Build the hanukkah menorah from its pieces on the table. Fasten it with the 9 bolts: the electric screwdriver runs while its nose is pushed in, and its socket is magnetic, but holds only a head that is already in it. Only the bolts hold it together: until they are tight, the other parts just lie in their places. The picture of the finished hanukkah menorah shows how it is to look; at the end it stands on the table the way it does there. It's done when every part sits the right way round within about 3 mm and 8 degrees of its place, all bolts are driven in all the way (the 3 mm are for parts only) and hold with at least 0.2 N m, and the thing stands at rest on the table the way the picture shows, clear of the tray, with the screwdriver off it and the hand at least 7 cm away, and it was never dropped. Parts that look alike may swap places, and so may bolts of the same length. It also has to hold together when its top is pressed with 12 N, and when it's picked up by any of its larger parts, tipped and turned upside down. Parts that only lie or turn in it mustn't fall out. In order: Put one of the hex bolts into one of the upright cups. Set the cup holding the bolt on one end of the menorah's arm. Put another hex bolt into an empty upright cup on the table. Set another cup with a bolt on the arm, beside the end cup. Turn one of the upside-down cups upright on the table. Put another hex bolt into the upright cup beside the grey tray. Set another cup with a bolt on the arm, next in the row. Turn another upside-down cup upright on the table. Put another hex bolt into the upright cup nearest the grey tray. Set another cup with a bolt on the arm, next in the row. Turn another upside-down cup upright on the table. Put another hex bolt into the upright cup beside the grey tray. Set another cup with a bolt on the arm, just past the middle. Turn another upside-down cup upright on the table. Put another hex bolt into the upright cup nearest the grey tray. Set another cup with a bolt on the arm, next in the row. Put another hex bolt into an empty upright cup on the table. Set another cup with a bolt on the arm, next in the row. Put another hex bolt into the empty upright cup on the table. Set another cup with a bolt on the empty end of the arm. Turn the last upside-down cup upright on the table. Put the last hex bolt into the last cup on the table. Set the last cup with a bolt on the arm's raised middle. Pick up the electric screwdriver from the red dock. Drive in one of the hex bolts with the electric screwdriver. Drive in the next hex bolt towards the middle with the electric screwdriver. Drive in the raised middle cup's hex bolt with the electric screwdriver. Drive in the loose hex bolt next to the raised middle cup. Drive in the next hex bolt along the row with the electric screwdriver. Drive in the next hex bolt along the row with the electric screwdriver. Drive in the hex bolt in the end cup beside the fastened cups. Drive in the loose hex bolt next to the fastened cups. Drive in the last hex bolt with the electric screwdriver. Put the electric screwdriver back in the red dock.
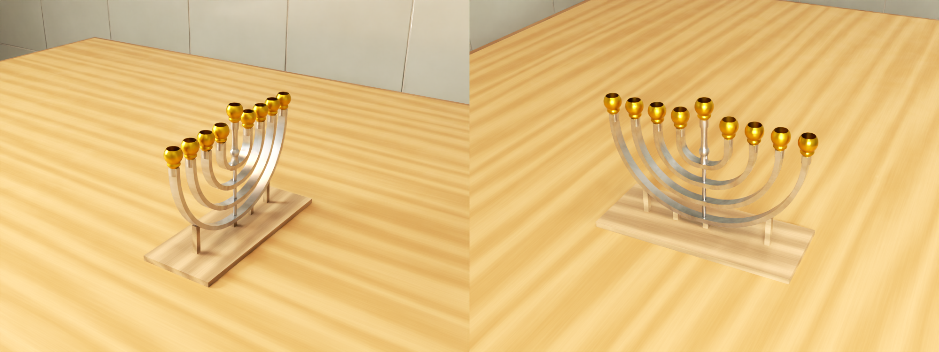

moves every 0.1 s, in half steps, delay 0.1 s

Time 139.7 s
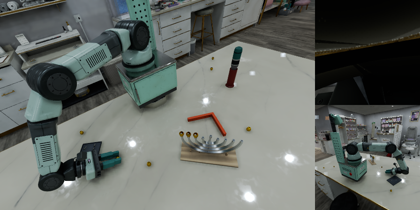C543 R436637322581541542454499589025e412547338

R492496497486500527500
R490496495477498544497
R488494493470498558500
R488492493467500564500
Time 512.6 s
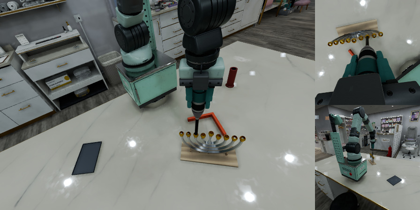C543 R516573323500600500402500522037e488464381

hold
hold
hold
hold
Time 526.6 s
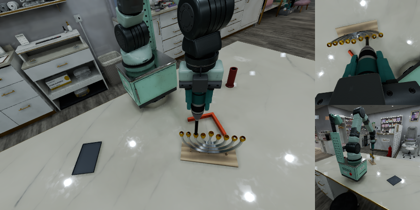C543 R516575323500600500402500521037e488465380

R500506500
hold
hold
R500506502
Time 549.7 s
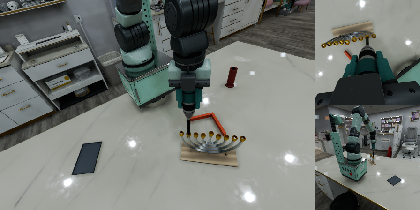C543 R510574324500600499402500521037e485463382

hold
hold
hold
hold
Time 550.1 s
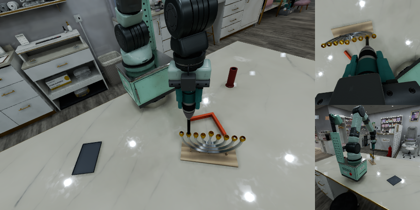C543 R510574324500600499402500521037e485463382

hold
hold
hold
hold
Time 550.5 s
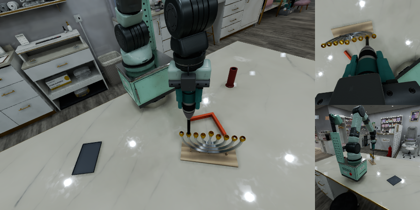C543 R510574324500600499402500521037e485463382

R500506502
hold
hold
hold
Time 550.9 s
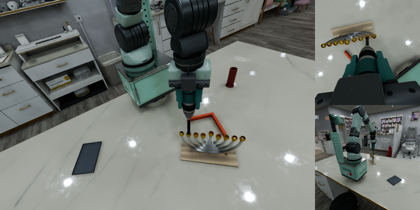C543 R510574324500600499402500521037e485463382

hold
R500506502
hold
R500508502
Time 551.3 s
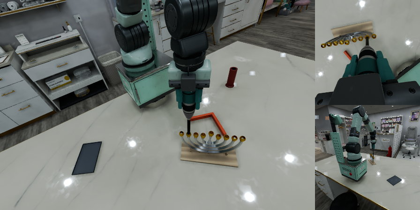C543 R510574324500600499402500521037e485463382

hold
hold
hold
hold
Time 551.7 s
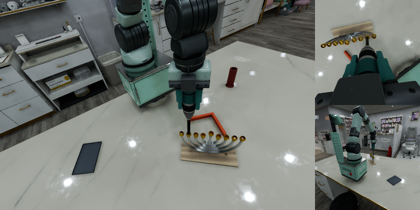C543 R510575324500600499402500521037e485463382

R500506502
hold
hold
R500508502
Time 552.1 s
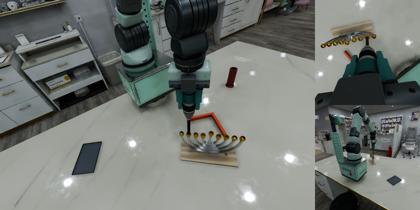C543 R510575324500600499402500521037e485463382

hold
hold
hold
hold
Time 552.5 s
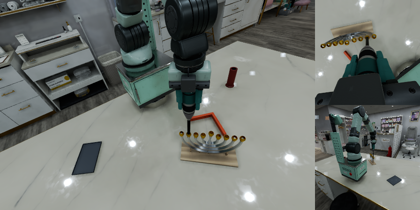C543 R510575324500600499402500521037e485463382

hold
R500508502
hold
hold
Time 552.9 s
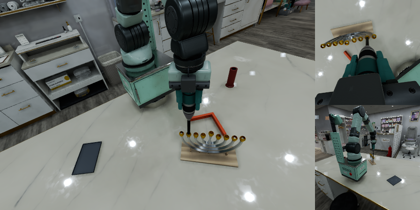C543 R510575324500600500402500521037e485463382

hold
hold
hold
R500508502
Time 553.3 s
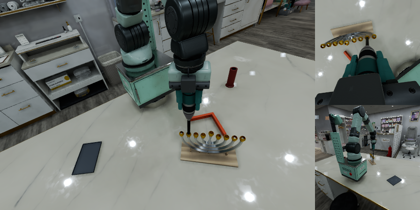C543 R510575324500600499402500521037e485463382

hold
hold
hold
hold
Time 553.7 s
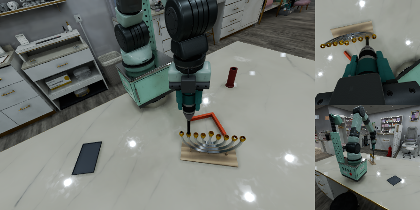C543 R510575324500600500402500521037e485463382

hold
hold
hold
hold
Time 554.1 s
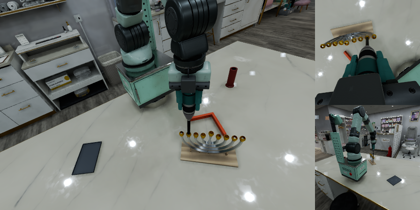C543 R510576324500600500402500521037e485464381

hold
hold
hold
R500502502
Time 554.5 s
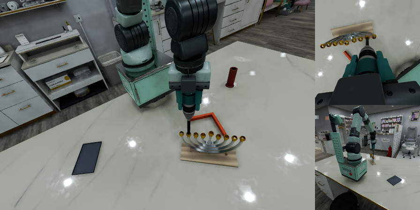C543 R510576324500600500402500521037e485464381

R500498502
hold
R500508502
R500510502
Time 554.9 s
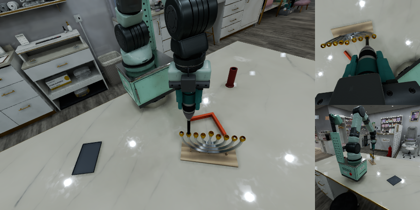C543 R510575324500600500402500521037e485463382

hold
hold
hold
R500506502
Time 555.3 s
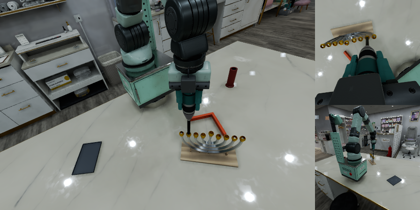C543 R510575324500600500402500521037e485463382

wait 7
R500504502
R500502500502496500500
R500494500502492500500
R500480500500488500500
R498470502500488500500
